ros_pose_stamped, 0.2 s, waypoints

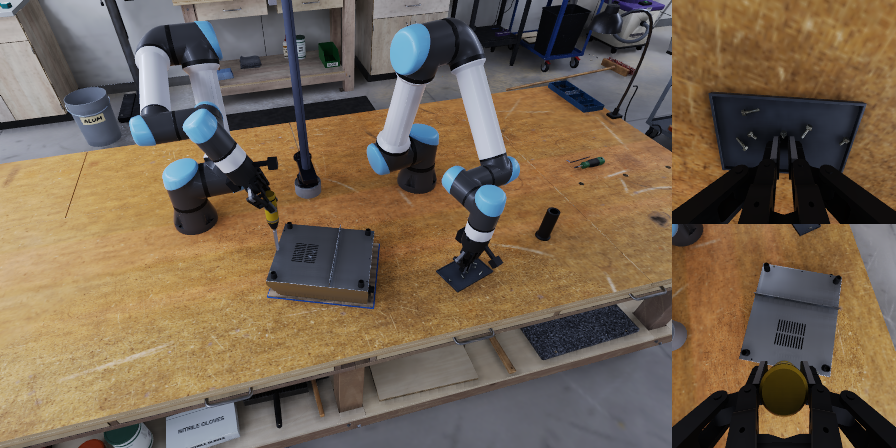R 345 -161 265, 10 47 -88, 98 -20 0, 36. L 522 388 29, -6 -1 -100, 36 -93 -1, 9. Camera 1235 -184 999, -71 17 -69, 25 97 -2
right_pose: {position: {x: 0.3450, y: -0.1613, z: 0.2654}, orientation: {x: -0.749, y: -0.614, z: -0.192, w: 0.157}}
right_gripper: {position: 0.0360}
left_pose: {position: {x: 0.5220, y: 0.3883, z: 0.0288}, orientation: {x: 0.983, y: 0.182, z: -0.029, w: 0.001}}
left_gripper: {position: 0.0087}

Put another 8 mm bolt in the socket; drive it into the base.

right_pose: {position: {x: 0.3446, y: -0.1611, z: 0.2632}, orientation: {x: -0.750, y: -0.614, z: -0.190, w: 0.159}}
right_gripper: {position: 0.0262}
left_pose: {position: {x: 0.5220, y: 0.3883, z: 0.0280}, orientation: {x: 0.983, y: 0.182, z: -0.029, w: 0.001}}
left_gripper: {position: 0.0094}
